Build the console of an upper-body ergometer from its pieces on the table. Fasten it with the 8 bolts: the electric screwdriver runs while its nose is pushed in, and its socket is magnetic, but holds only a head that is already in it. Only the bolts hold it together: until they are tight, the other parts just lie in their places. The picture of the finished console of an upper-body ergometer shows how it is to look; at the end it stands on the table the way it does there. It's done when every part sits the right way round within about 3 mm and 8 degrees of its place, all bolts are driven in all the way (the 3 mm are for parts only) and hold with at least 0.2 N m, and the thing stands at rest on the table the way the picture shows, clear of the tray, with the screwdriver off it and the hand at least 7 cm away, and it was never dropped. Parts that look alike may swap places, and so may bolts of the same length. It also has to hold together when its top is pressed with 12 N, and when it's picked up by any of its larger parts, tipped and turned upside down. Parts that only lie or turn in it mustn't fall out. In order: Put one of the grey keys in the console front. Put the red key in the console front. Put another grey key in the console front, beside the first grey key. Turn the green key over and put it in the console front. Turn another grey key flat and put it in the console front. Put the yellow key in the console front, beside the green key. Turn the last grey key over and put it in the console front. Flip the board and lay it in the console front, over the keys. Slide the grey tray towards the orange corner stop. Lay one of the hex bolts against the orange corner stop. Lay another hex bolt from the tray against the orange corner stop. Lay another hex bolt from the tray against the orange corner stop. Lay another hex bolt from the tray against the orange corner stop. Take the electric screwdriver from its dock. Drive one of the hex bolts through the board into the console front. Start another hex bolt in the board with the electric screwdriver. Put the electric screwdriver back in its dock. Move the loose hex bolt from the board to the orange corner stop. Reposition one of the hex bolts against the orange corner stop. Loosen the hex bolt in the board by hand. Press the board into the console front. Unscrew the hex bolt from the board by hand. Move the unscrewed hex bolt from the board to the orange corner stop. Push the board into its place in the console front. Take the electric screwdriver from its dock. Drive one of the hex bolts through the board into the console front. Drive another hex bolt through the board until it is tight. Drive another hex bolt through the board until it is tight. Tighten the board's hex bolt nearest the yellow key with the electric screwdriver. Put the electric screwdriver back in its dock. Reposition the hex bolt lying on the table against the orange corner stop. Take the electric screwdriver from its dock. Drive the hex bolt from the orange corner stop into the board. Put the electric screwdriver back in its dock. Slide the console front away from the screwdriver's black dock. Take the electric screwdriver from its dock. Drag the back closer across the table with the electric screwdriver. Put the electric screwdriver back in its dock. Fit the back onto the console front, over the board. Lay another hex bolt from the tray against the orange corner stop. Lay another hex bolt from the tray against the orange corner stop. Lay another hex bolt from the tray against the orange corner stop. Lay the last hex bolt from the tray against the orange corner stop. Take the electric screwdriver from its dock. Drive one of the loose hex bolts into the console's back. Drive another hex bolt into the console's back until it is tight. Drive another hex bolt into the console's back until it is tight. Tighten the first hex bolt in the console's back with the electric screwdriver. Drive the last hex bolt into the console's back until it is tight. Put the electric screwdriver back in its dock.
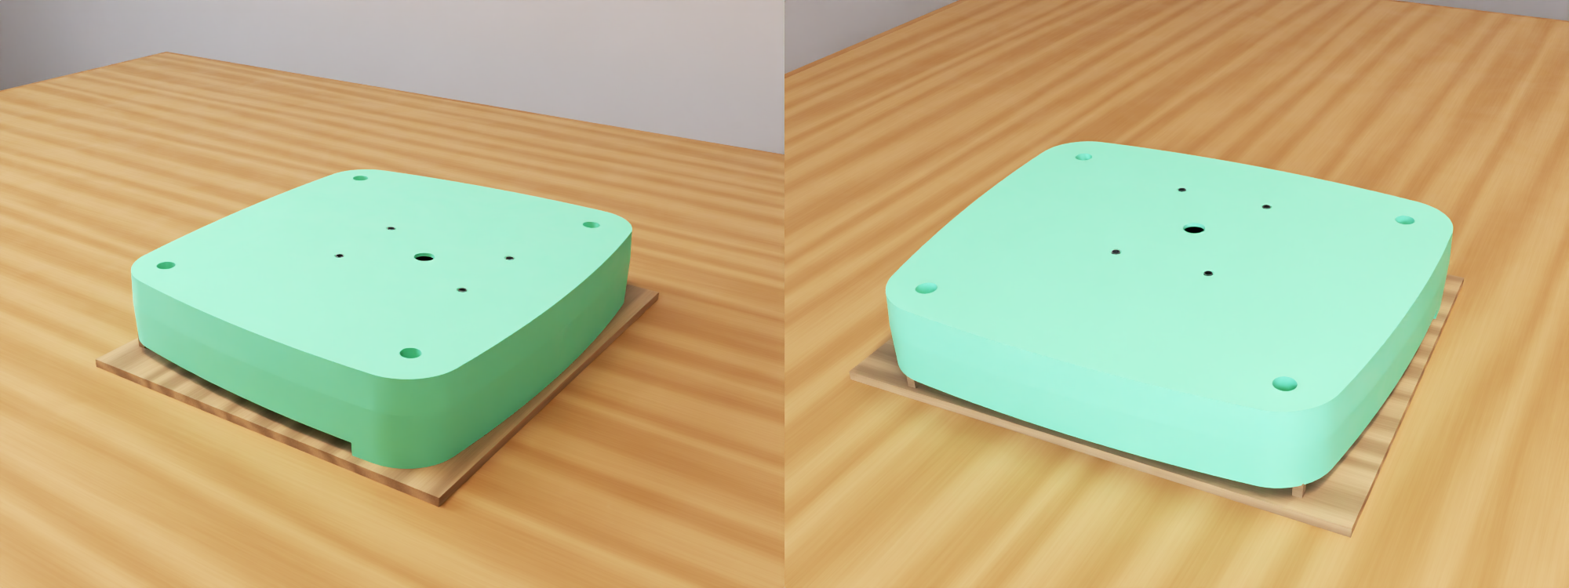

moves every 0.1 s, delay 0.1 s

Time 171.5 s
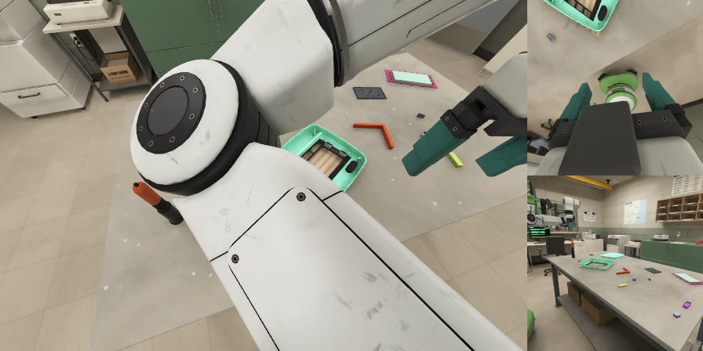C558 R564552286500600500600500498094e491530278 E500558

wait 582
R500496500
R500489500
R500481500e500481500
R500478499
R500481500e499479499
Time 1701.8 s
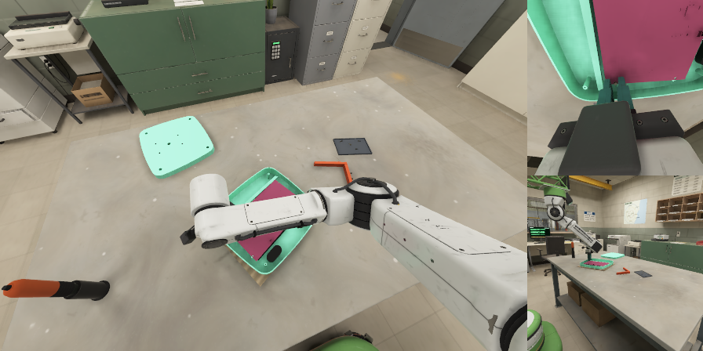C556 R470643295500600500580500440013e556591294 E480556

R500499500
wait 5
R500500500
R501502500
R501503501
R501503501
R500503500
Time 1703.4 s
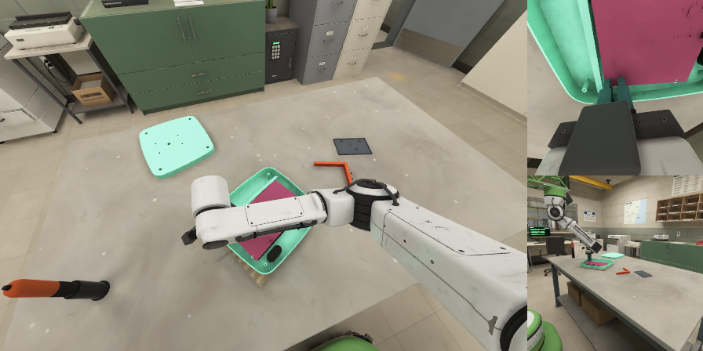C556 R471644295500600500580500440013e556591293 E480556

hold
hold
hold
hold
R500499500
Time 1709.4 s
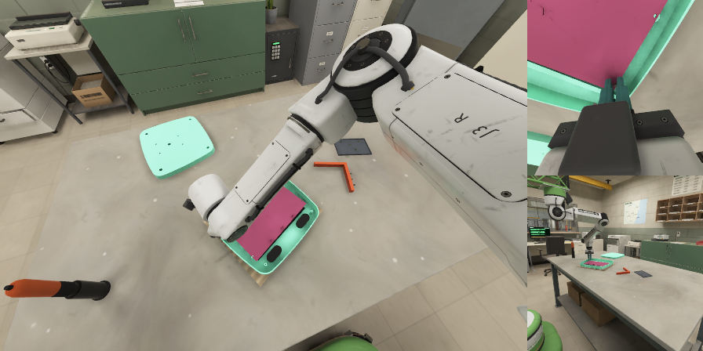C556 R471645295500600499489499401018e537535316 E480556

hold
R499499500500503500500
R499499500500521500500
R500500500500541500500
R501500500500553499500
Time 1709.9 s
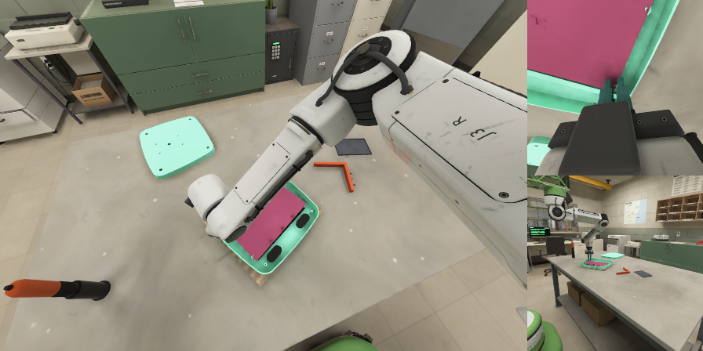C556 R471644295500600499461499408011e540538316 E480556

R500500500500556499500e512520499
R500500499500556500500
R500500499501556500500
R500500500501556500500e511521497
R500500500500556500500
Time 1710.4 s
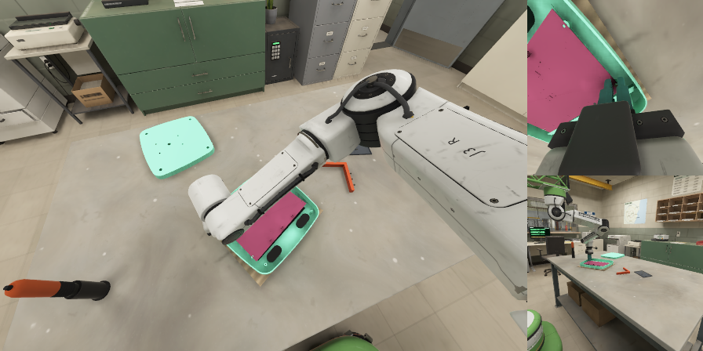C556 R470644295500600500403500474011e545547315 E480556

R500500500500556500500
R500500500500556500500e510523494
R500500500500556500500
R500500500500555500500
R500500499500555500500e508524491
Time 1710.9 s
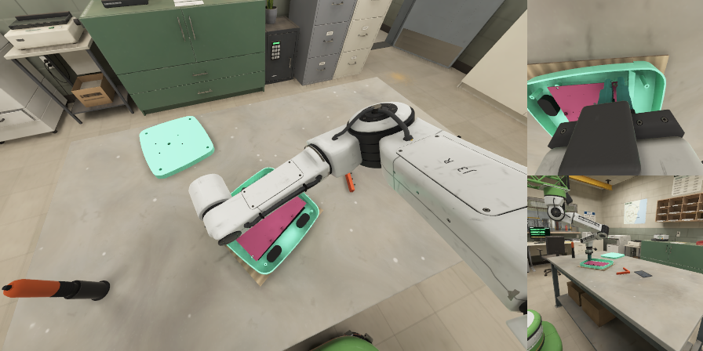C556 R470644295499600500434500575011e552562311 E480556

R500500500500556500500
R500500500500556500500
R500500499500556500500e506527487
R500500499500556500500
R500499500500556500500
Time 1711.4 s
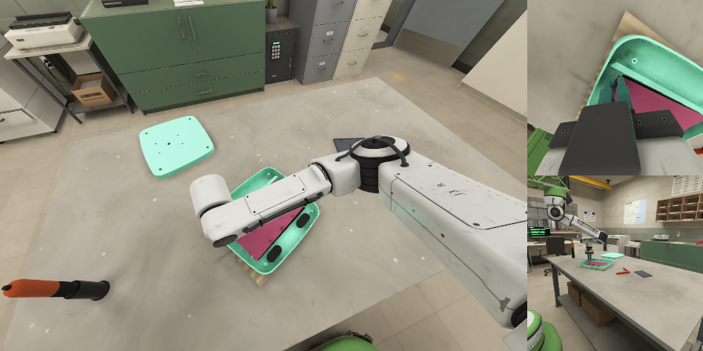C556 R470644295499600500528500596011e556575305 E480556

R500500500500556500500e503526483
R501500500500556500500
R501500500500556500500
R500500500500556500500e498527478
R500500500500555499500
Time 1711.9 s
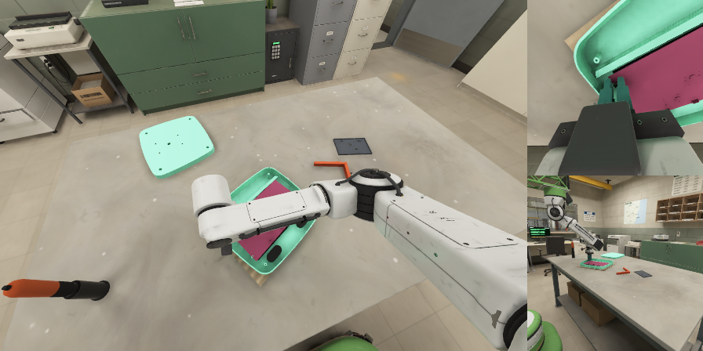C556 R471644295499600500596501527011e557590295 E480556

R500500500500555500500
R500500500500556500500e496520480
R500499500500554500500e497510489
R499499500501535500500
R499499500501514500500
